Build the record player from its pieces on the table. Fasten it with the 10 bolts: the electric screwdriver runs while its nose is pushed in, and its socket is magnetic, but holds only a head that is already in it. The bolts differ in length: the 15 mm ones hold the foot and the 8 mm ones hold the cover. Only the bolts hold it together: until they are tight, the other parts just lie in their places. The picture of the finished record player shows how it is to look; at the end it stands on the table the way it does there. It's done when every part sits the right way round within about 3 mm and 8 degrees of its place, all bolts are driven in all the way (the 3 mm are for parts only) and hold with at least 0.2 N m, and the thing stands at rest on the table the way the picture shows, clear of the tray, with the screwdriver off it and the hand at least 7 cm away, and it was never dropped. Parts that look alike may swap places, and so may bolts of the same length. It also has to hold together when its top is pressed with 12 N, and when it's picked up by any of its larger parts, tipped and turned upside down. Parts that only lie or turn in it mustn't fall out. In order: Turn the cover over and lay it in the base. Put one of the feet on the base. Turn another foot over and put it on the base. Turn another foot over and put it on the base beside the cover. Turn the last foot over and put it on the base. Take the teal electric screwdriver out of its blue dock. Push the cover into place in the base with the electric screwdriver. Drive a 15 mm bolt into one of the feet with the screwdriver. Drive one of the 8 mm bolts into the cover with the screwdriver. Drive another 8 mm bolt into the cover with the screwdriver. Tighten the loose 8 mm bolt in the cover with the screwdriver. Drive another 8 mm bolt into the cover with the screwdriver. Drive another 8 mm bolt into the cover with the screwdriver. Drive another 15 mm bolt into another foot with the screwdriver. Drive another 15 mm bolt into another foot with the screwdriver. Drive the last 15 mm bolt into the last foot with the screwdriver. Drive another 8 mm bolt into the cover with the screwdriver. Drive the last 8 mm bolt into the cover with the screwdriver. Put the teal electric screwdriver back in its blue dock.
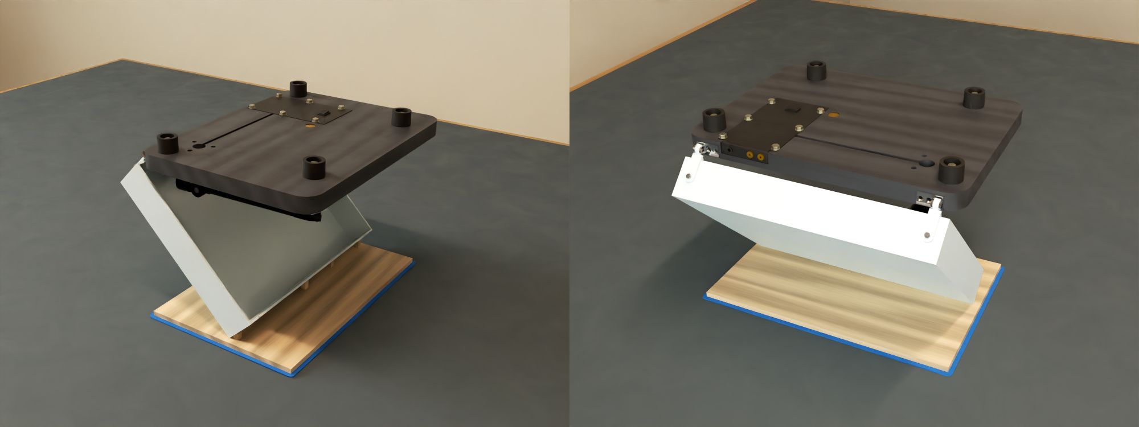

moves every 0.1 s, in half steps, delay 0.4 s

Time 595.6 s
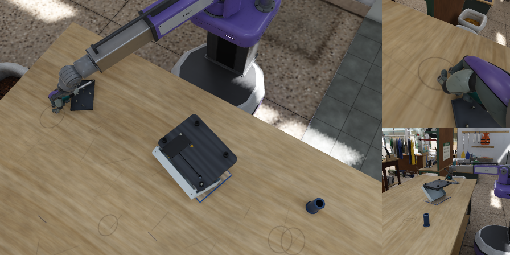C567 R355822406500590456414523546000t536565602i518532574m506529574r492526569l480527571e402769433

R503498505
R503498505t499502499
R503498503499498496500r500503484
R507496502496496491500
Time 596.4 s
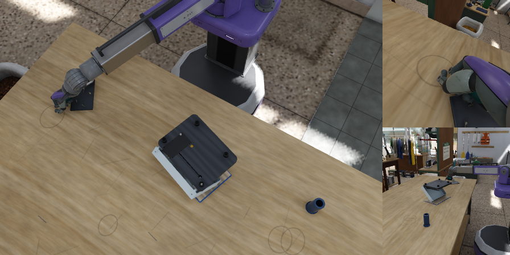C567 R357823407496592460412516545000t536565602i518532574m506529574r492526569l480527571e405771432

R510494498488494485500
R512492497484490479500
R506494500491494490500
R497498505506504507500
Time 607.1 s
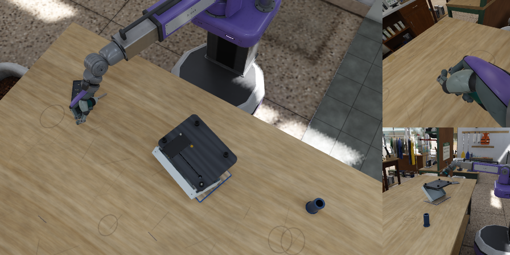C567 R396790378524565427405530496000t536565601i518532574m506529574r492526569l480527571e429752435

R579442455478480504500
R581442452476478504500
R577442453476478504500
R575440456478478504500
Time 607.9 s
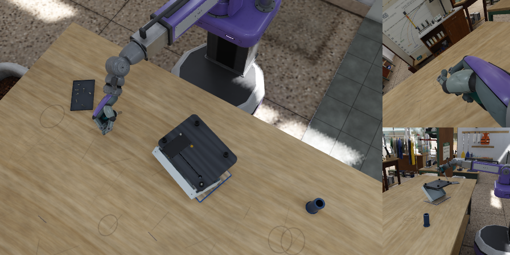C567 R428767358542542419409517462000t536565601i518532574m506529574r492526569l480527570e447746431

R579438463478480502500
R581440463478482502500
R579444463479482499500
R583448462479484497500
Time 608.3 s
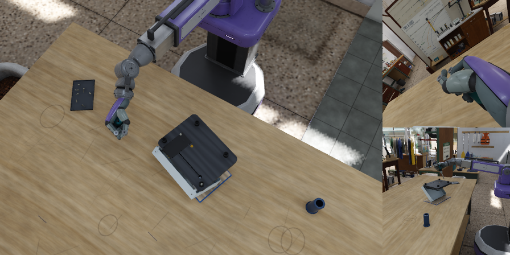C567 R444755349551531420415508448000t536565601i518532574m506529574r492526569l480527570e455743426

R584452464479486497500
R584458466481488497500
R583464468482488494500t498502500
R574474473486490493500
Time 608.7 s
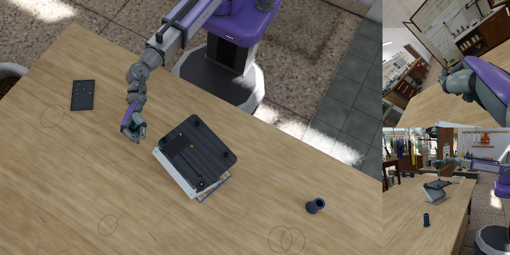C567 R460743341561520423422499438000t536565601i518532574m506529574r492526569l480527570e463740420

R562486478488492495500t498502499
R546496486493494496500
R533504492495496497500l502499478
R518510499498498499500
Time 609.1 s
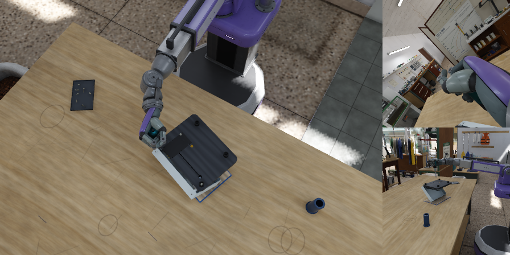C567 R477735333568508427427492432000t536565602i518532574m506529574r492526569l480527570e473740413

R509512502
R500510502
hold
R499500502
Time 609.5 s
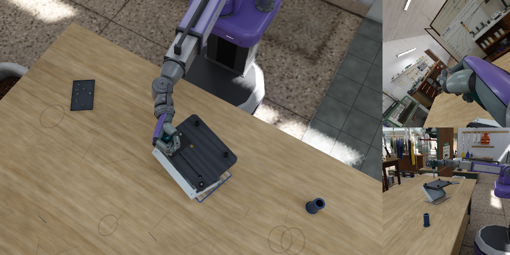C567 R486735330570502429429491430000t536566601i518532574m506529574r492526569l480527570e479742409

Rr499503484l503500478
hold
hold
hold
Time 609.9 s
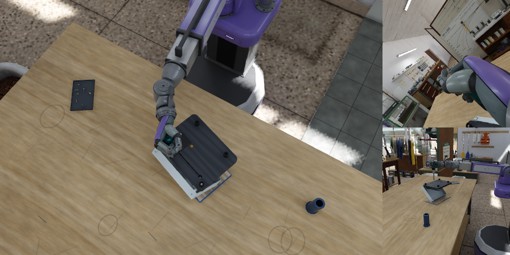C567 R487737330570502429429491430000t536566601i518532574m506529574r492526569l480527570e480744409

hold
Rt499501500
hold
Rl502499478
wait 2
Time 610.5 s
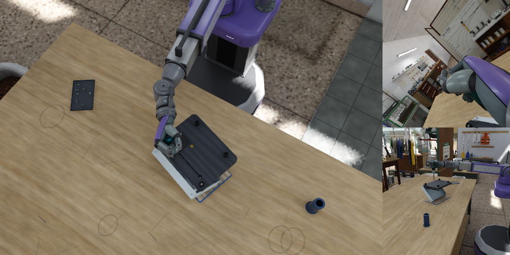C567 R487737330570502429429491430000t536565602i518532574m506529574r491526568l480527570e480744409

hold
Rt498502499r500503484
hold
hold
hold
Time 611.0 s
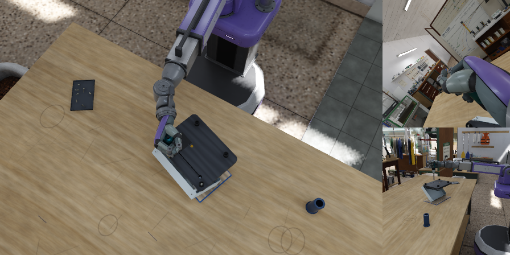C567 R487737330570502429429491430000t536565602i518532574m506529574r491526569l480527570e480744409

hold
Rl503500478
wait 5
Rt499502498
hold
hold
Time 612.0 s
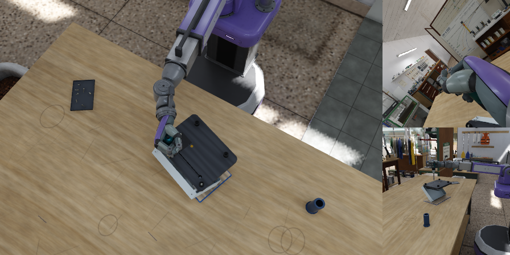C567 R487737330570502429429491430000t536565602i518532574m506529574r492526568l480527570e480744409

Rl502499479
hold
hold
Rt498502500
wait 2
Rt499502499
R497498503
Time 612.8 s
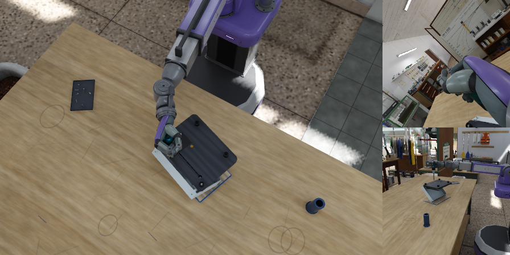C567 R487737330570502429429491430000t536565602i518532574m506529574r492526569l480527570e480744409

R496500501
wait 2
R499498504
R499500504l503500479
R499502502
R499502502
R499502504
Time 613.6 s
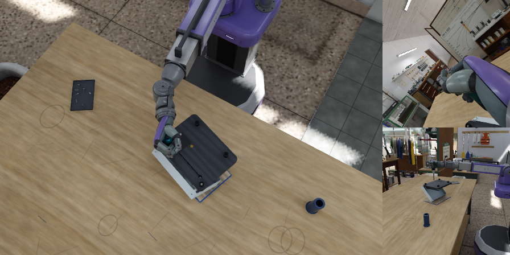C567 R487738330570502429429491430000t536565602i518532574m506529574r492526569l480527570e480745408

R499502504
hold
Rl502499479
R501498504t498502499r499503484
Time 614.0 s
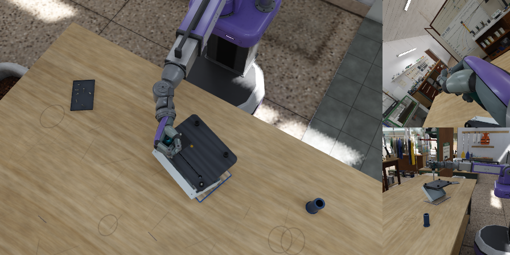C567 R486739330570502429429491430000t536565602i518532574m506529574r492526568l480527570e480746408

hold
R501500504
hold
R501500504
R501500504
hold
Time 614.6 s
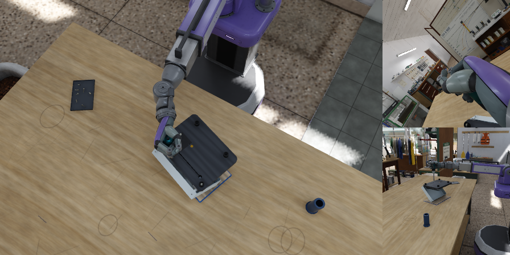C567 R487740330570502429429491430000t536565602i518532574m506529574r491526569l480527570e480746409

R499500502
hold
hold
R499498502t498501499
Rl503500479
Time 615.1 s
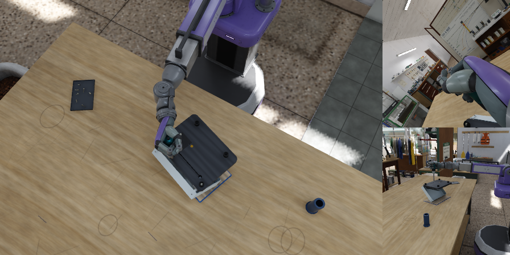C567 R487740330570502429429491430000t536565602i518532574m506529574r491526568l480527570e480747409

hold
hold
hold
Rl502499479
hold
Rr500503485
Rt499502500
hold
hold
Rt499502499
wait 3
Rt498502498
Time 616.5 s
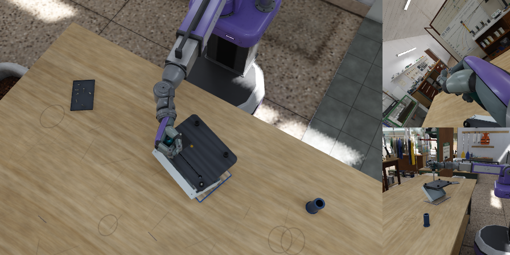C567 R487740330570502429429491430000t536565602i518532574m506529574r492526569l480527571e480747409

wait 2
R499500502
R499502502
R499504502
Rt499502500r499503484l502500479
R499502502
R499504502
hold
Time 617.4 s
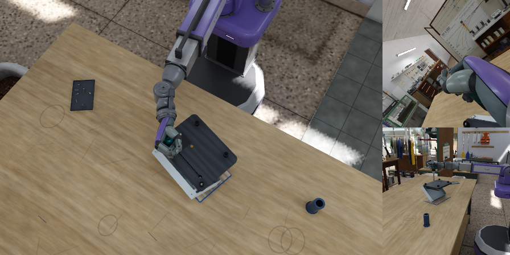C567 R487740330570502429429491430000t536566601i518532574m506529574r492526569l481527571e480747409

hold
R499502502
R499504502t498502499
hold
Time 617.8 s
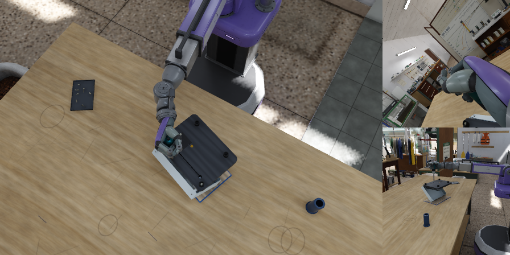C567 R487741330570503429429491430000t536565602i518532574m506529574r492526568l481527571e480747408

hold
R497504503
hold
hold
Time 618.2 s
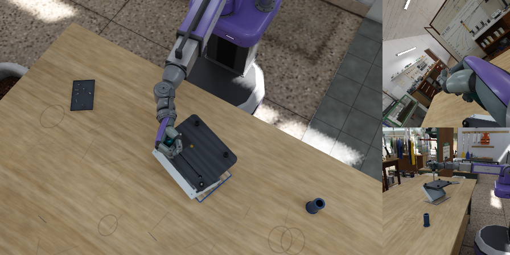C567 R487741330570503429429491430000t536565602i518532574m506529574r492526568l481527571e480747408

hold
R499504502
hold
hold
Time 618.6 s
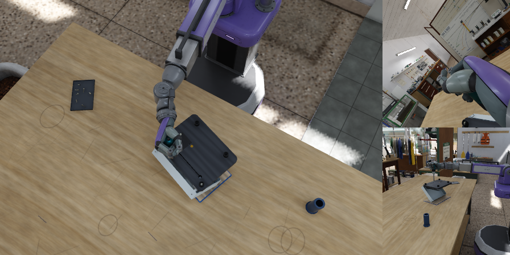C567 R487742330570503429429491430000t536565602i518532574m506529574r492526568l481527571e480748409

R497504503
Rr498503484
hold
R499504502t498502498
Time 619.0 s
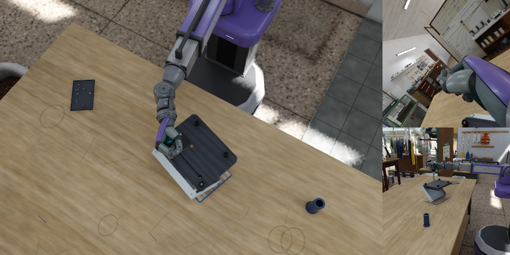C567 R487742330570503429429491430000t536565602i518532574m506529574r492526568l481527571e480748409

hold
hold
R496504501l502499479
hold
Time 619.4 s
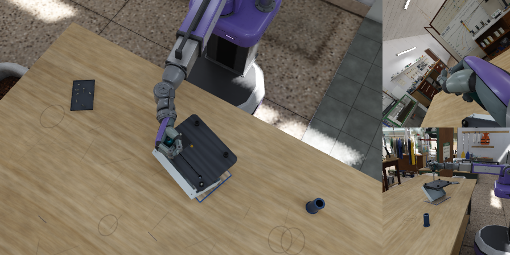C567 R487742330570503429429491430000t536565602i518532574m506529574r491526568l481527571e480748409

R497504503t499501500r499503484
hold
R499504502498500499500
hold
